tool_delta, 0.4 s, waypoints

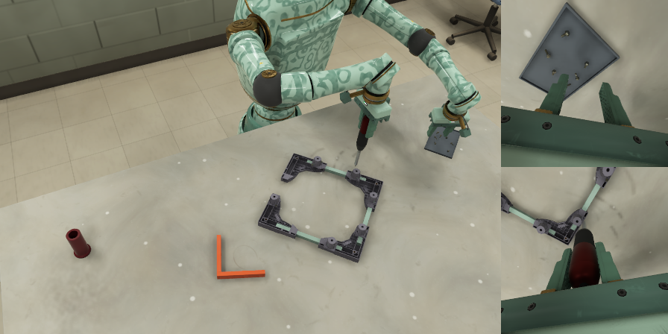R 341 870 913, 1 100 1, -36 -1 93, 32. L 654 1036 1070, 1 97 25, -100 1 1, 46. Base. Camera 1086, 0 75 66, 100 0 0

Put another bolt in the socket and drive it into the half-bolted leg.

R500500499500500500468 L500498501501499509500 B500500500
